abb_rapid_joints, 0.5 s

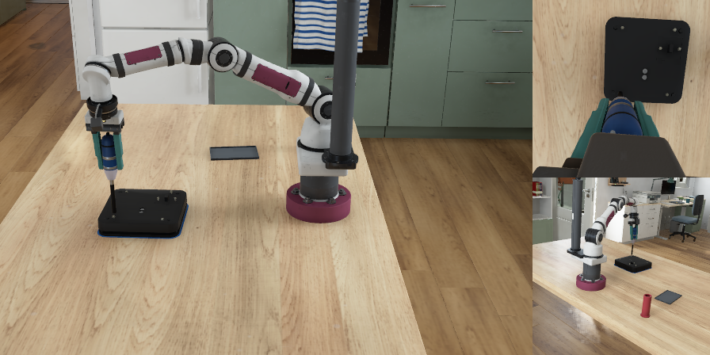R joints -19 55 44 -40 102 83, 511 136 182, -2 -15 -99, -100 8 1, 34. Camera 144 1802 893, 0 -91 -41, -100 0 1
MoveAbsJ [-18.7,55.0,44.4,-40.1,101.8,82.5], vmax, fine, tool0;
g_MoveTo 33.9;

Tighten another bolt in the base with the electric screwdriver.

MoveAbsJ [-18.9,56.2,43.9,-39.6,100.8,83.3], vmax, fine, tool0;
g_MoveTo 0.0;
